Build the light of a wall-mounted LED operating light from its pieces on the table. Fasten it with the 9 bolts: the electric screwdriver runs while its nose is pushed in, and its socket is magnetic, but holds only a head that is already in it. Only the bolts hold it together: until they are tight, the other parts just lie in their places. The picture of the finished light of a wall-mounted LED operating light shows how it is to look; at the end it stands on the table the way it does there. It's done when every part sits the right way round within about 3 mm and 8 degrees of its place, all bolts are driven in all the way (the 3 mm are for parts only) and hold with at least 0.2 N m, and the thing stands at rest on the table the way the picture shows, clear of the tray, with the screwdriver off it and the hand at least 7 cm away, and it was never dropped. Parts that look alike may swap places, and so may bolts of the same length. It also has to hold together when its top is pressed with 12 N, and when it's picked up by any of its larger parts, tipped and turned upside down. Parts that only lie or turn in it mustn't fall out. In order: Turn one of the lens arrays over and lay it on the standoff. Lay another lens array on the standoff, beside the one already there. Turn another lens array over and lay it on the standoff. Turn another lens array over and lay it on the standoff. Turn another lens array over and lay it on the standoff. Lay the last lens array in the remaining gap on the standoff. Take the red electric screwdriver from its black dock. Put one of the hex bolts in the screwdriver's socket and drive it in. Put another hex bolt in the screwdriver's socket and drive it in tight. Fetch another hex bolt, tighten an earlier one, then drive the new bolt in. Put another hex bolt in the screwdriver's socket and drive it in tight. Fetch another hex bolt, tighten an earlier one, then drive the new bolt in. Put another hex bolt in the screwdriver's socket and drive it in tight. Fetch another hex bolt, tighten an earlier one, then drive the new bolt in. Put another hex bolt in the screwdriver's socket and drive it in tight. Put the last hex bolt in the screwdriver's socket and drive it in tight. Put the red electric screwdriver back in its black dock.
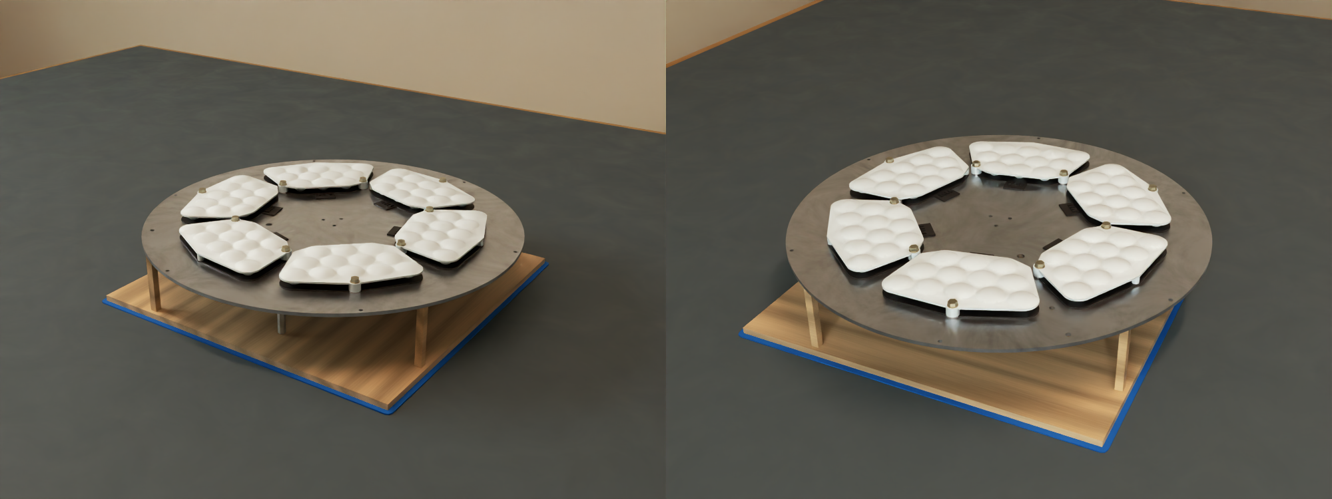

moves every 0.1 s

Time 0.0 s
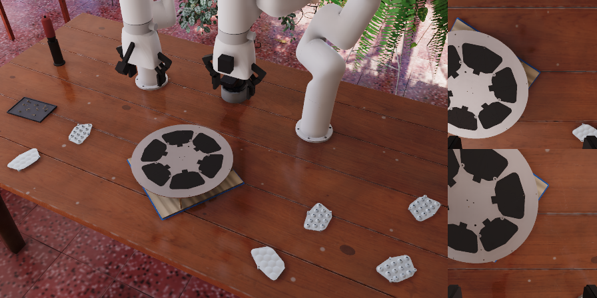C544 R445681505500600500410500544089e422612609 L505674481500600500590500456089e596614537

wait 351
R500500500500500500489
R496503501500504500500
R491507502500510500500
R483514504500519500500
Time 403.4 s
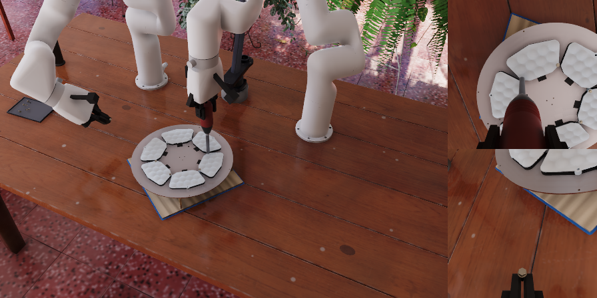C544 R406727514574567511486532406002e413620571 L486694486500600500435500424037e549631571

R542495472477488482500
R537494474479491484500
R527495480484494488500
R518497487490496493500
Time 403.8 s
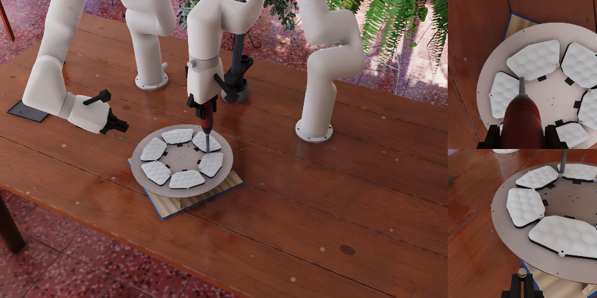C544 R422725503585552507505505400002e412623566 L486694486499600500435500424037e550631571

R508498493495498497500
hold
hold
hold
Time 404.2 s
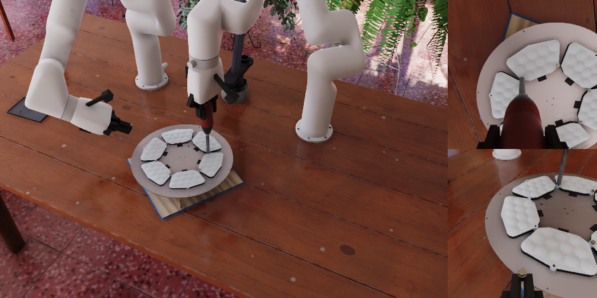C544 R424724501587550506507500400002e412623565 L486694486499600500435500424037e550631571

hold
hold
L501505500
hold
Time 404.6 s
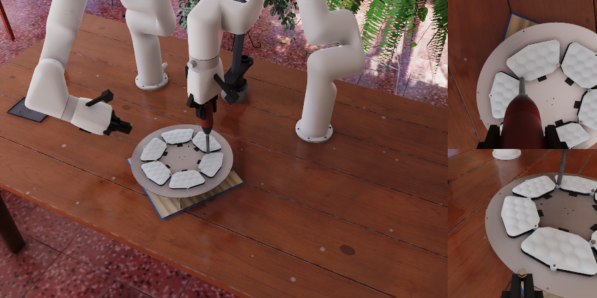C544 R424724501587550506507500400002e412623565 L486694486499600500435500424037e550631571

hold
hold
L500505500
hold
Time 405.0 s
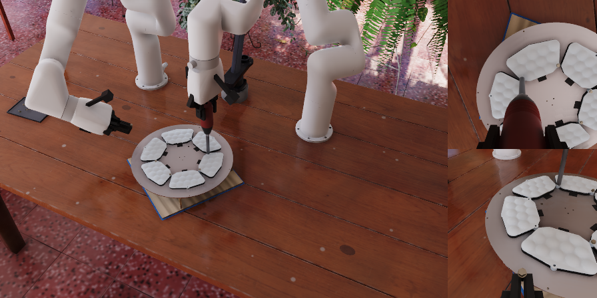C544 R424725501587550506507500400002e412623565 L486695486499600500435500424037e549631571

hold
L501505501
hold
hold
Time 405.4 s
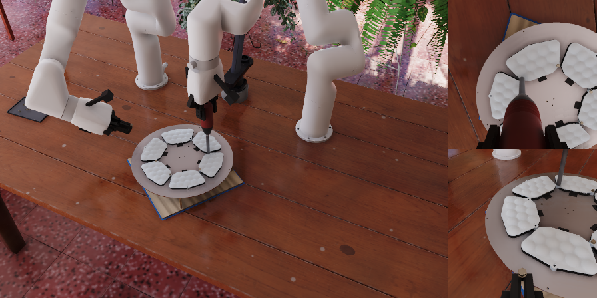C544 R424724501587550506507500400002e412623565 L486695486499600500435499424037e550631572

hold
hold
hold
hold
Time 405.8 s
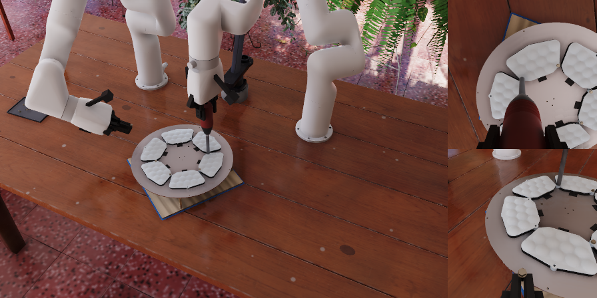C544 R424724501587550506507500400002e412623565 L486695486499600500435499424037e550631572

hold
L500504500
L500501500
L501497500
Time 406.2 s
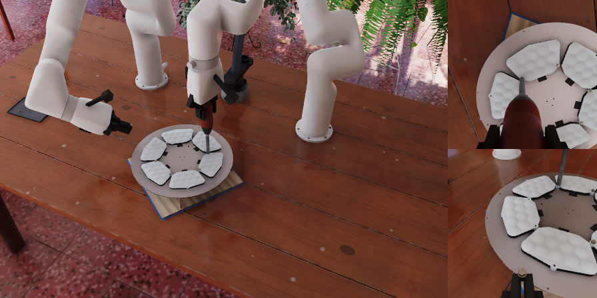C544 R424724501587550506507500400002e412623565 L486694486500600500435500424037e549631572

L501494500
L501492500
L500487500
L499485500
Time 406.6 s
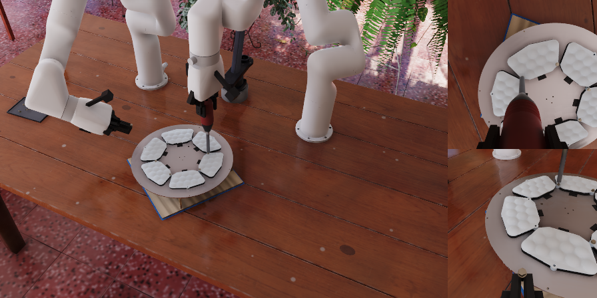C544 R424725501587550506507500400002e412623565 L487691486499600500435499424037e550631572

L499488500
L499492500
L499495500
hold
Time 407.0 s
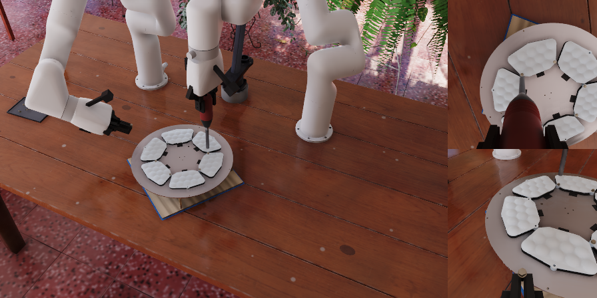C544 R424725501587550506507500400002e412623565 L486688486499600500435499424037e550630571

hold
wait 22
L499496497500502500500
L498493493500505500500
L494492482500511500500
